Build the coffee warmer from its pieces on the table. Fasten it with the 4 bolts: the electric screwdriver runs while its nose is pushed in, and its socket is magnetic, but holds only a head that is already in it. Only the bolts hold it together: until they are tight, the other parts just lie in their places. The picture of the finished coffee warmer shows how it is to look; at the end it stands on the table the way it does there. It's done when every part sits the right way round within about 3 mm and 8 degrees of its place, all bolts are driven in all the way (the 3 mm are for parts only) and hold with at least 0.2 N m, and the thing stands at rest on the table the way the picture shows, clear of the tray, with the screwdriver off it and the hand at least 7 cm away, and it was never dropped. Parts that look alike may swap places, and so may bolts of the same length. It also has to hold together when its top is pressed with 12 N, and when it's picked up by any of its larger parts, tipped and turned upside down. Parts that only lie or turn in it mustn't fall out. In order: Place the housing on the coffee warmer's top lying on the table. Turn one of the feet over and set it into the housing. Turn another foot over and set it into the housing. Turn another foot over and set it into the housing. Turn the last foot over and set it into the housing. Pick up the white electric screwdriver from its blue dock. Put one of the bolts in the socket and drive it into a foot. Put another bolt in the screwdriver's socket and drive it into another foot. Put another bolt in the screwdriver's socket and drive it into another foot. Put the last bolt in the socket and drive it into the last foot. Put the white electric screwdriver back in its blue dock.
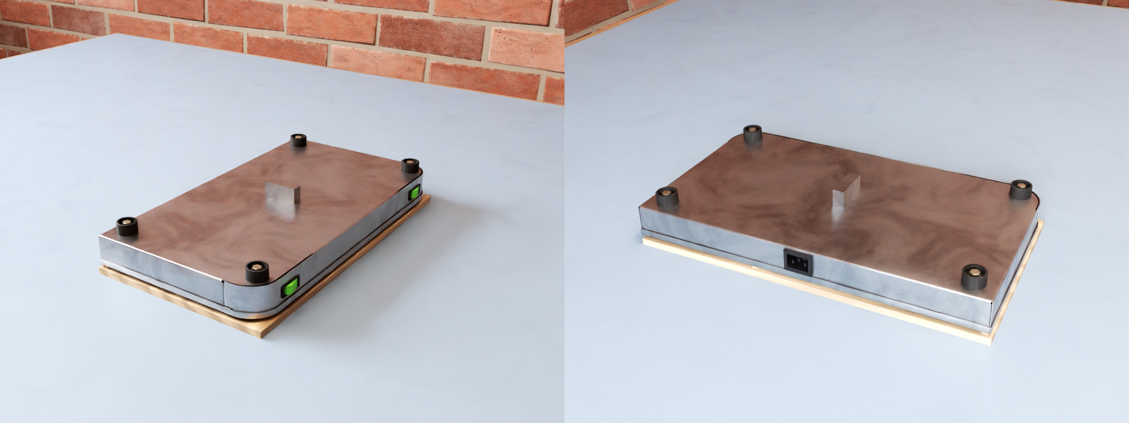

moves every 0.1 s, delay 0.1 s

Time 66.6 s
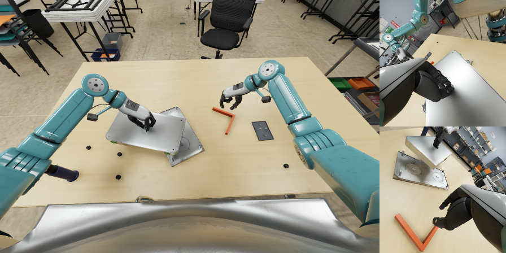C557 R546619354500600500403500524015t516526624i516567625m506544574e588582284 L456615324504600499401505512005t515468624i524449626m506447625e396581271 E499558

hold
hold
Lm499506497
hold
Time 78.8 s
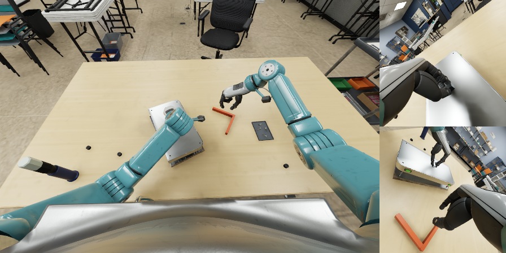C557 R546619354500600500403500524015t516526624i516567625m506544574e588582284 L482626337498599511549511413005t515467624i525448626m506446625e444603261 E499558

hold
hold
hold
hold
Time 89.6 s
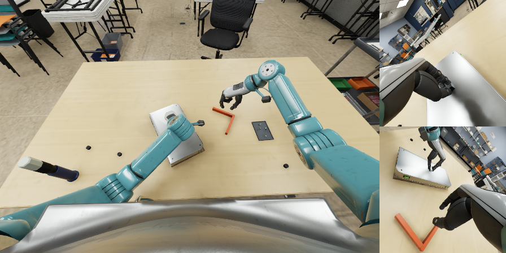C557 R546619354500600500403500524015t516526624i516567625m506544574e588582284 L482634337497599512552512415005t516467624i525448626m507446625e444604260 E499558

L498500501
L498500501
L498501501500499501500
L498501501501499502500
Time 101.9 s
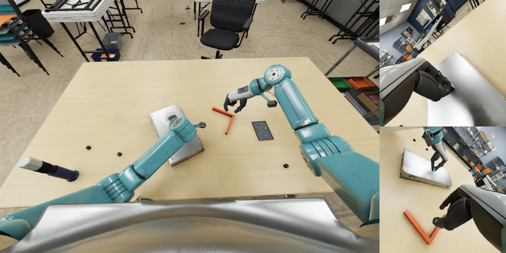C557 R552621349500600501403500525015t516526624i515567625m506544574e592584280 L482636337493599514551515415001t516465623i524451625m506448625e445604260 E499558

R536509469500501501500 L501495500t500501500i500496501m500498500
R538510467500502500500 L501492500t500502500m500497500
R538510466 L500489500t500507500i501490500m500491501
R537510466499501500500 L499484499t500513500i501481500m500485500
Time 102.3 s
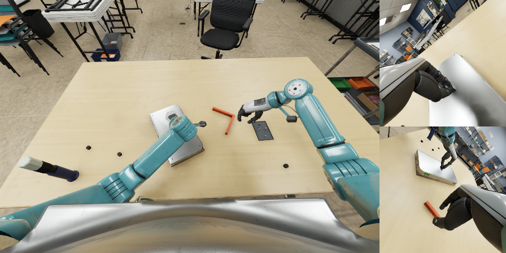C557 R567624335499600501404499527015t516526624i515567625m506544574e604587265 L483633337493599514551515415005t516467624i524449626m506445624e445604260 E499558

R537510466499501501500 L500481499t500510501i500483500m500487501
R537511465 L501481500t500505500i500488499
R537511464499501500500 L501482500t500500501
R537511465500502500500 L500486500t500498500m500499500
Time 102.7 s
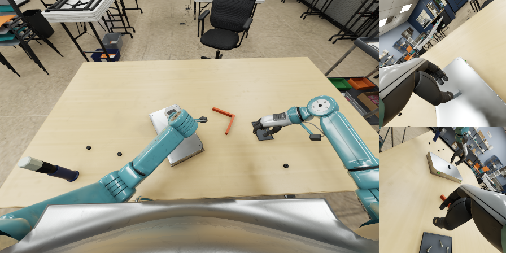C557 R583629321498600501404498528015t516526624i515567625m506544574e614585249 L483626337493599514551515415031t516477624i524431626m506432625e446603262 E499558

R537510466500502500500 L499490500
R537510466e509492466 L500495500
R535510467499501500500
R533512469499501500500
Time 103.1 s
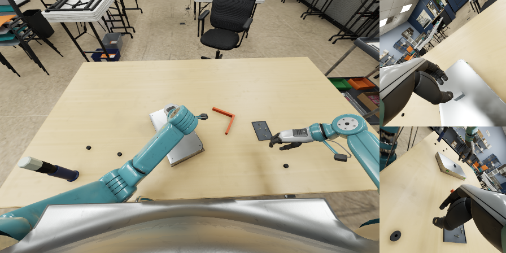C557 R598633306498600501405498531015t516526624i515567625m506544574e620581233 L483622337493599514551515415030t516476624i524431625m506431625e447603263 E499558

R529513473
R522514480500501500500
R514513487
R507511493
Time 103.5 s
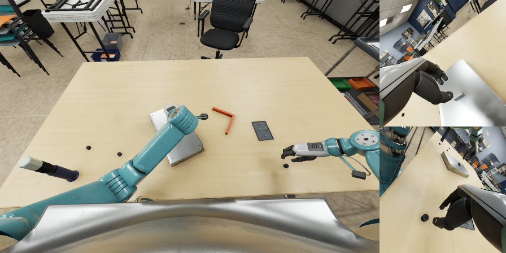C557 R609638296498600502405497532015t516526624i515567625m506544574e620579223 L483622337493599514551515415030t516476624i524431625m506431625e447603263 E499558

R502508497
hold
hold
hold
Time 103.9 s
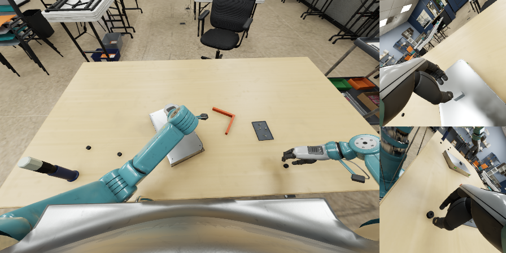C557 R610641294498600501405498532015t516526624i515567625m506544574e620580222 L483622337493599514551516415030t516476624i524431625m506431625e447603263 E499558

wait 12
Lt500505501i499493502m500505497
Lt499517502i496480502m499518483
Lt499528501i495473501m499523466
Lt500531498i493472497m500519458
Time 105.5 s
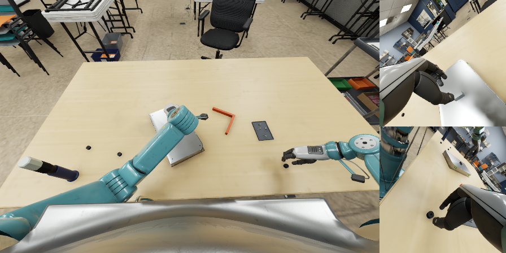C557 R610641294498600501405498532015t516526624i515567625m506544574e620579222 L483622337493599514551515415040t515485626i522418628m506443616e447603263 E499558

Li494482496
Lm501502482
Lm500500492
hold
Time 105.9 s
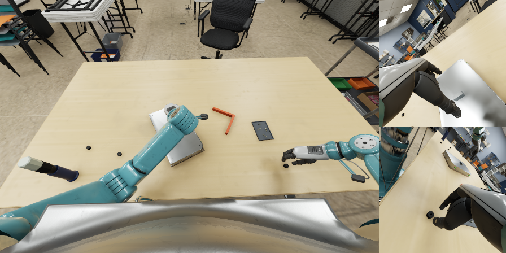C557 R610641294498600501405498532015t516526624i515567625m506544574e620580222 L483622337493599514551516415070t515511623i516396624m506456577e447603263 E499558

Lm500500498
Lt500501500
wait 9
R500501499
R500502498
R500504495
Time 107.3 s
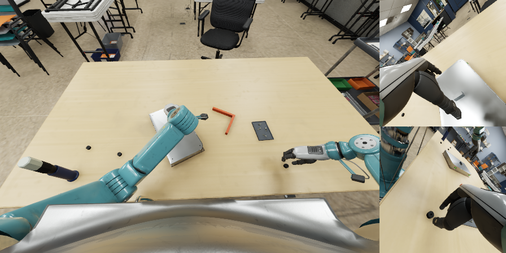C557 R610641294498600501405498532015t516526624i515567625m506544574e620580222 L483622337493599514551515415071t515512623i515396624m506456574e447603263 E499558

R499507493
R499509494
R500509497
R500509499
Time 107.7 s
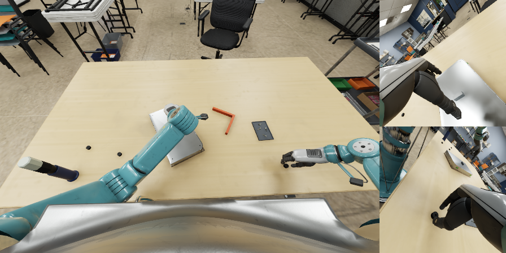C557 R609644292498600501405498532015t516526624i515567625m506544574e619580221 L483622337493599514551515415071t515512623i515396624m506456574e447603263 E499558

R500507500
R500505500
R500503500
R500503500
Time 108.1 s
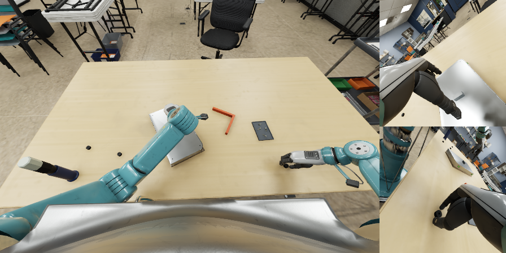C557 R610647292498600501405498532015t516526624i515567625m506544574e618581221 L483622337493599514551516415071t515512623i515396624m506456574e447603263 E499558

Rt499500500
Rt499501500
hold
hold
Rt498501500
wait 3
Rt498501501
hold
hold
Rt497500500 L500500501
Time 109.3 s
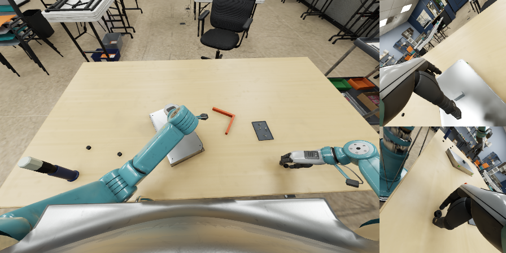C557 R610646292499600501405498532014t516526625i515567625m506544574e618581221 L483622337493599514551516415071t515512623i515396624m506456574e447603263 E499558

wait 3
R499502500t497500499
Rt499506499i500497500
Ri500496500
R500501500t500506500i500496500
Rt500506500i500495500
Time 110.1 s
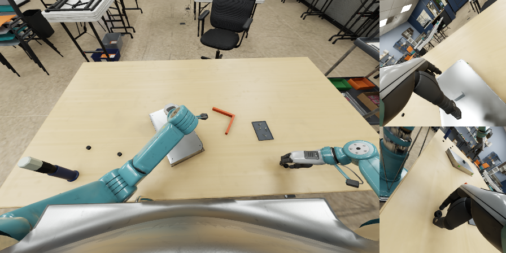C557 R610646292499600501405498532013t515527625i515565625m506544574e618581221 L483622337493599514551516415071t515512623i515396624m506456574e447603263 E499558

Rt500504499i500497499m500500499
Rt500506498i500495499m500500497
Rt500507498
Rm500500497
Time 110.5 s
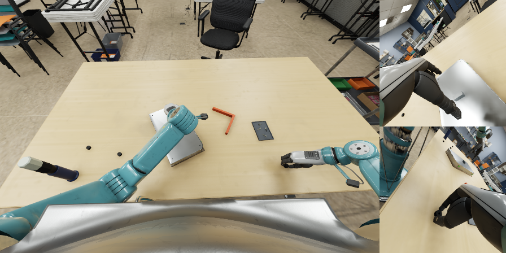C557 R610646292498600501405498532008t515530624i515561625m506544574e618581221 L483622337493599514551516415071t515512623i515396624m506456574e447603263 E499558

R499501500i501496499m500500497
Rm500500497
Rm500500497
hold
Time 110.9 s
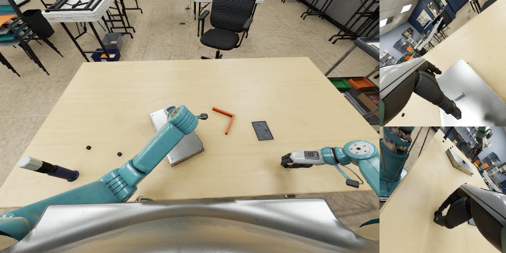C557 R610647292498600501405498532007t515531624i516561625m506544570e618581221 L483622337493599514551516415071t515512623i515396624m506456574e447603263 E499558

hold
Rt501505499m500500499
hold
hold
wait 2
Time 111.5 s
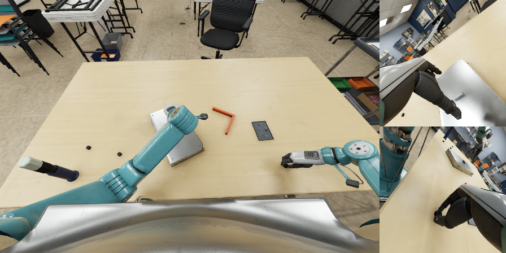C557 R610647292498600501405498532007t515531624i516561625m506544567e618581221 L483622337493599514551516415071t515512623i515396624m506456574e447603263 E499558

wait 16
R499500500t502505499 Lt500494502i500505501
R499498500 L502498498502502500500t500488502i500511501
R499494501499500501500 L504495496505504499500t500487501i500512500
R496488502497501501500t500505499 L505493494508506498500t500489500
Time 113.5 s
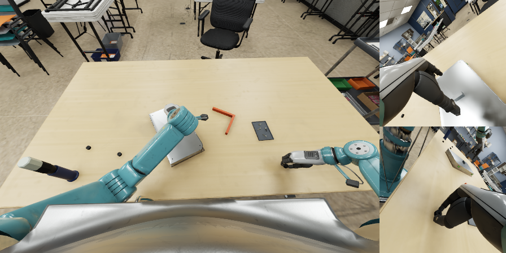C557 R609646292498600501405498532007t516531624i516561625m506544567e618581221 L483621336493599516550517415059t515504625i515405627m506456574e447603262 E499558

R491483505495502503500 L507491493510507498500t500492499i500508499e485504492
R485480508492503505500 L509489492512509498500t500490500i500511500
R480479511489503506500i500496499 L510487492514511497500t500488500i500514500
R475479513486504507500 L511488490515511497500t500488500i500513500
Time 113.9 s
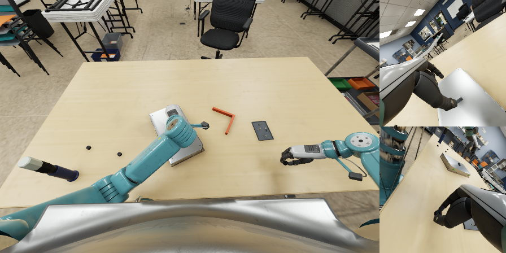C557 R604639294493599492407496535006t516531624i516561625m506544567e620580224 L487617334499595532540529413041t515493624i515417625m506456574e441605259 E499558

R473479514485505508500 L511488490515511497500t500490500i500510500
R472480514485505509500 L511488490514511497500t500491500i500504500
R472480514484505509500t500504499 L511488491514511496500t500502500
R471481514484505509500 L511488491514511496500t500497499i500506499m500500499
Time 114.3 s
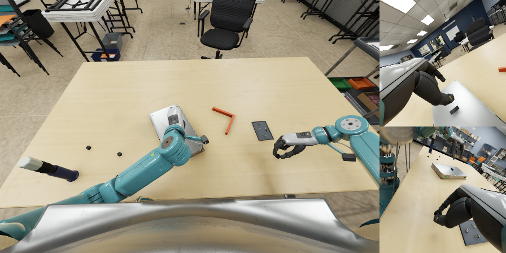C557 R593630299480594472410494543006t516531624i515561625m506544567e620580234 L492611330510586550528546416023t515480625i516428625m506456574e433606254 E499558

R472481514485506509500 L510488491515512497500t501492498i501513498m500500497
R472482513485505509500 L510488491515512497500t501485497i502516496
R472482513485505509500 L510489491514511497500t501487498i502512497m500500497e479496497
R472482513485505509500 L510489491514511496500t499502501i498491502m500500503
